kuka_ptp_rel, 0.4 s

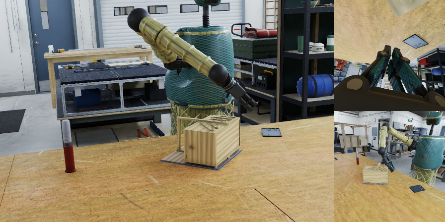R joints 125 34 38 102 -5 -37 -80, 744 -50 211, -4 72 -70, -99 4 11, 6. Torso joints 605. Base. Camera 2424 -895 626, -94 25 -22, 26 96 -5

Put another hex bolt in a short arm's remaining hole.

PTP_REL {A1 0.56, A2 1.34, A3 -1.68, A4 -2.15, A5 6.25, A6 -3.83, A7 8.88}
GRIP(4.4)
